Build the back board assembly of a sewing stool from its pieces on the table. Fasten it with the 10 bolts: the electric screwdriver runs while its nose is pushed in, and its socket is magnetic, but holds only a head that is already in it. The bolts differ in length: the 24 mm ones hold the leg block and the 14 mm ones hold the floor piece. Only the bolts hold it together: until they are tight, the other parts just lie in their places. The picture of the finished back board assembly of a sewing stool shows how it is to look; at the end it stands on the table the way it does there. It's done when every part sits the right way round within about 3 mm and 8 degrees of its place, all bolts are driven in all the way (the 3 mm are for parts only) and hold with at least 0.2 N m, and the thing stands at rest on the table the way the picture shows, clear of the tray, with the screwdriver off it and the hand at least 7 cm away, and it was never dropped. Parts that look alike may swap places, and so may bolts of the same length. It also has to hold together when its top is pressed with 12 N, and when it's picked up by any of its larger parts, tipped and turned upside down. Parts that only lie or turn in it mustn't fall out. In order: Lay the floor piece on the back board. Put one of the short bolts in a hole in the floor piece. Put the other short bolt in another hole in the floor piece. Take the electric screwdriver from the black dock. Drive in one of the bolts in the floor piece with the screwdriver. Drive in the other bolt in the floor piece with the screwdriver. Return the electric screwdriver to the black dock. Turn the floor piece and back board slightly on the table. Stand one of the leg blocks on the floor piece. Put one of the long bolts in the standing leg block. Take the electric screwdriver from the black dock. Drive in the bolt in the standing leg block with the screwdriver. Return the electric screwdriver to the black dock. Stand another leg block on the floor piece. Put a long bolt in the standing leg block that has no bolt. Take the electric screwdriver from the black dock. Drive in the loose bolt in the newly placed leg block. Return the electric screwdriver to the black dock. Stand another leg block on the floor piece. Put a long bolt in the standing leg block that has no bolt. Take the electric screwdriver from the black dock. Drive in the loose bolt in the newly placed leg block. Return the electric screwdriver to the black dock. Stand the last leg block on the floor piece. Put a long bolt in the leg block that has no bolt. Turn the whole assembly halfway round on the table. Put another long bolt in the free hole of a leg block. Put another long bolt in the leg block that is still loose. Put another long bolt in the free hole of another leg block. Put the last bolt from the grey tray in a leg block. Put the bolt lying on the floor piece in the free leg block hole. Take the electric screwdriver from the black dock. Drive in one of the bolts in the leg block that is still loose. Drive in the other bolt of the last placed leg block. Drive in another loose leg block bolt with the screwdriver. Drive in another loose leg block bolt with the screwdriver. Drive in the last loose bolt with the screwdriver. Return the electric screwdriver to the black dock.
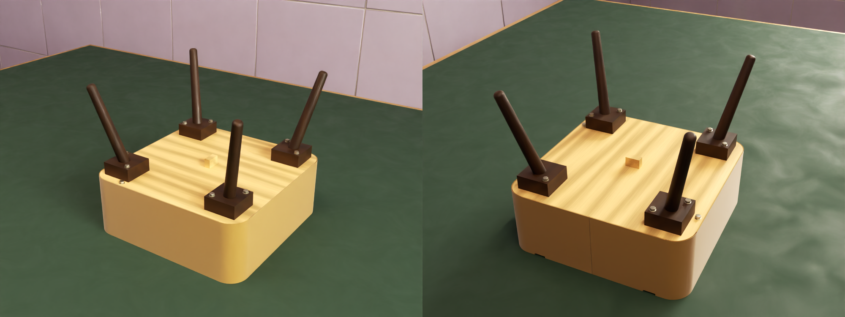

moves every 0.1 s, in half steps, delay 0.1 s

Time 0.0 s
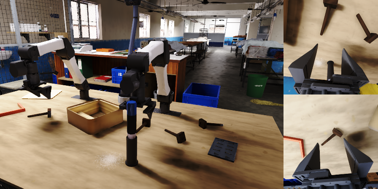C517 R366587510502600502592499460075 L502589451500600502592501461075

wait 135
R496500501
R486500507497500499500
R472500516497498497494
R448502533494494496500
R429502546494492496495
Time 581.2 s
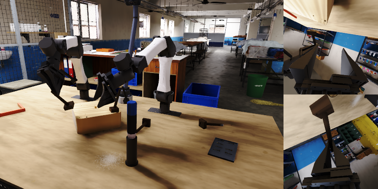C517 R411562454516562423593465491010 L450572455415543471538515409072

R565482511466474516500
R567480516463474515500
R565478522465476515500
R555480525466478512500
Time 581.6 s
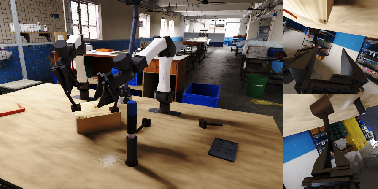C517 R423561456525547415596474514010 L450572455415543471538515409072

R542488521474484509500
R527498516481490507500
R517512507
R510526503496496501500
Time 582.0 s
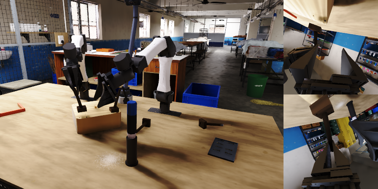C517 R431563459530538413595482525010 L450572455415543471538515409072

R504526501498498501500
R504516499
hold
hold
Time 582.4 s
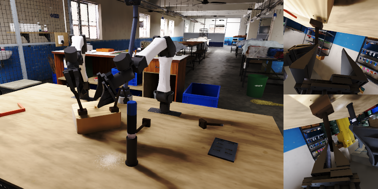C517 R431565459531537412595482526010 L450572455415543471538515409072

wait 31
R502510499
hold
hold
hold
hold
hold
hold
R499510498
R497512497
R499514498
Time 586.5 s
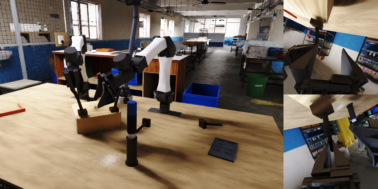C517 R430566459530537412595482526010 L450572455415543471538515409072

R499516498502498499500
R499518498
R499518498
R497518499
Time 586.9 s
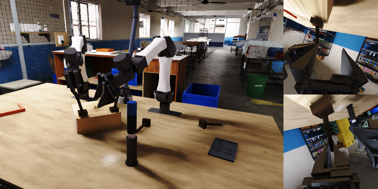C517 R430567459531537413595482526010 L450572455415543471538515409072

R497518499
R497524499503498501500
R498530501507498502500
R497536503509498501500
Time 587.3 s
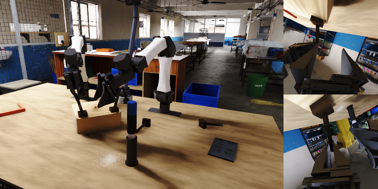C517 R430568459531537413595482526010 L450572455415543471538515409072

R496542508511498502500
R494544508
hold
hold
hold
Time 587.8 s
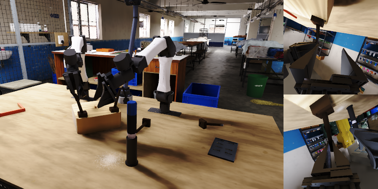C517 R430569459532537413595482527010 L450572455415543471538515409072

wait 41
R498534505510500503500
R499522503504500501500
R498518501
R498520501504500501516
R498518501
hold
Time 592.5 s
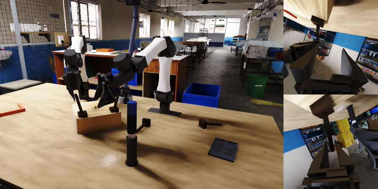C517 R430569459532537413595482527026 L450572455415543471538515409072

hold
hold
hold
hold
hold
hold
hold
hold
hold
hold
hold
hold
hold
hold
hold
hold
hold
hold
hold
hold
hold
hold
R500516500
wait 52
L497508503500502500494
R498510505503500501500 L504506494502498499500
R494500513 L517504481503490497479
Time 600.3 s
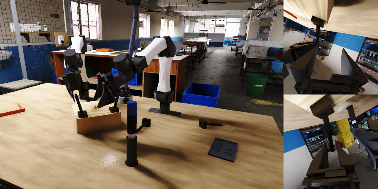C517 R430569459532537413595482527026 L450572455415543471539515409066

R492492524 L528504471507482495500
R489482534 L542502456511474494477
R487474536 L551496446513468493500
R485470535 L559492439513462493491
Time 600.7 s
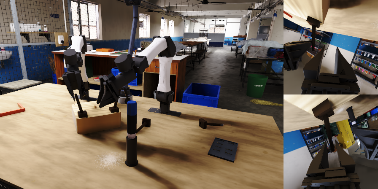C517 R429568461531539413595482526026 L455574451419547466547518413024

R487476530 L565496439514460493500
R490484525 L570502439514460493500
R493494517 L575508442514460493500
L582512443514458493500
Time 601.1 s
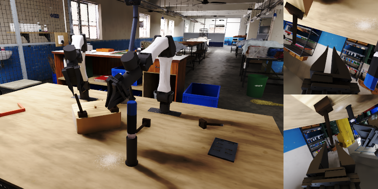C517 R427564466531538413595482526026 L466573440431553452566521428015

R495500510 L585516447516458492500
L586520450515460495500
L590522455515460495500
L594522460515458495500
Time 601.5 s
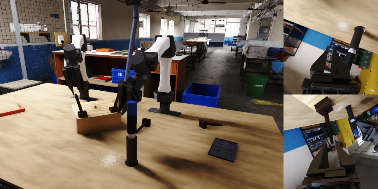C517 R427564466531538413595482526026 L481576431447561442583523449015

L595522464515456495500
L599524469515456495500
L601524473515458495500
L599522475513460495500
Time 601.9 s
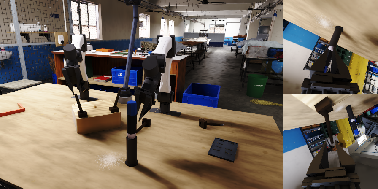C517 R427564466531538413595482526026 L501581425468569435595524478015

L597518481513458495500
L600516488514458497500
L601516492514458497500
L602518496513458495500
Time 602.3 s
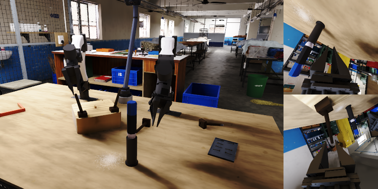C517 R427564466531538413595482526026 L519585422486575435598522504015

L601520498513458495500
L605518503513458495500
L606518507514456497500
L608518513514456497500
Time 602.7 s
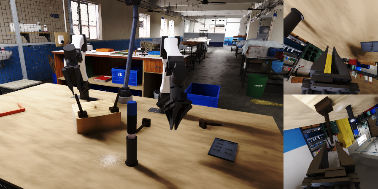C517 R427564466531538413595482526026 L535588422502580439594518527015

L606518518511456496500
L602520523511458496500
L598524525511458496500
L599534527514458497500
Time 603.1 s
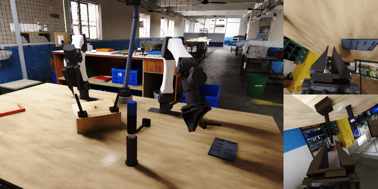C517 R427564466531538413595482526026 L554591425519583448584513553015

L600540526513458495500
L600542526511458494500
L594544532509460495500
L587548541511462496500
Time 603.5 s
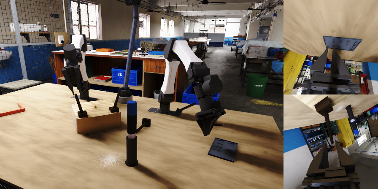C517 R427564466531538413595482526026 L574599431535586463566505575015

L570548541510470499500
L548546534510478499500
L528538524506486500500
L514528516
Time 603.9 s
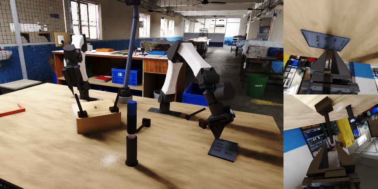C517 R427564466531538413595482526026 L585604437541587473553501584015

L506520511
L505516507
hold
hold
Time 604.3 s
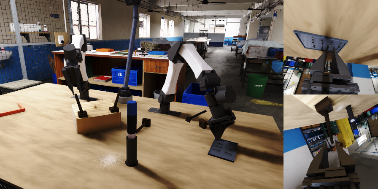C517 R427564466531538413595482526026 L586606438542587474552501586015

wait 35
L504512505504496501496
L505514507
L506514506502496499500
L508512504502494499500
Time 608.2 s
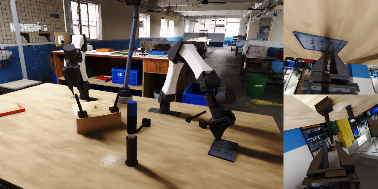C517 R427564466531538413595482526026 L586607438542587475551500586011

L508518506502494499500
L506520506
L506520506502494499500
L506520506
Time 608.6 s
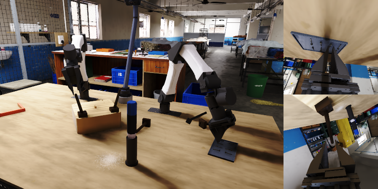C517 R427564466531538413595482526026 L587608438542587475550500586011

L505522507
L503524509
L501524510504498501500
L501520510
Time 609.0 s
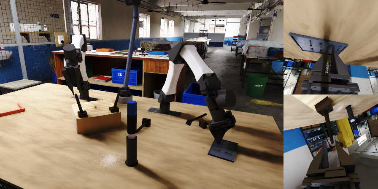C517 R427564466531538413595482526026 L587610438543587476549500587011

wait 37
L501520510504498501489
hold
hold
hold
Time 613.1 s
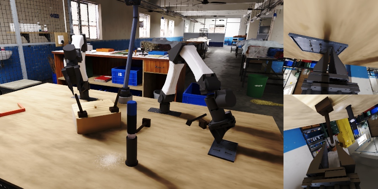C517 R427564467531538413595482526026 L587610438543587475549500587006

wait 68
R498498507500498500510 L500518511
R502500506504500499500 L500502506503498501500
R504502505509504497525 L503482501500498500500
R505500507516508492500 L496466495498500501500
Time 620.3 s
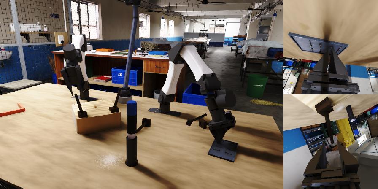C517 R427564467531538413595481526036 L587610438543587475549500587006

R505492509521512486516 L489452487494502502500
R509492514527516482500 L473444478491502505500
R509498518532520482500 L453444470489504510500
R509508520534522484500 L425456463487508517500
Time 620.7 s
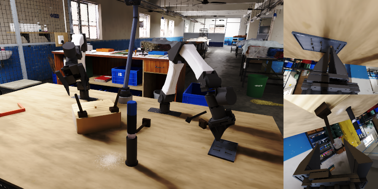C517 R428563469529547416594471516074 L585606438540588476550501587006

R511514519536522483500 L403468460488510526500
R513518519534524484500 L389476461489510529500
R512518517533526486500 L385476464490510531500
R512520517532526489500 L384476473492508532500
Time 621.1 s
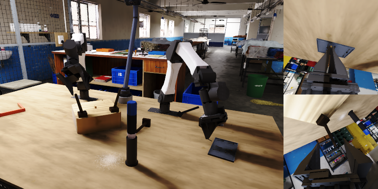C517 R430566474523563426591459493074 L566602431523592469554515583006

R510520518532528489500 L383474480497508533500
R509520518530528489500 L383472486499508532500
R509518518531528491500 L384474490500508530500
R509516520530530494500 L384476496502508531500
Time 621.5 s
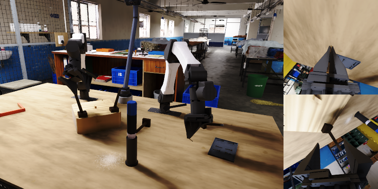C517 R431568477517574435585456472074 L547600428504594467554525580006

R508516523530530496500 L382472503505508532500
R507516525528532496500 L383468510508506533500
R506518523529532498500 L383468516509506533500
R507524521527534499500 L383466522511506532500
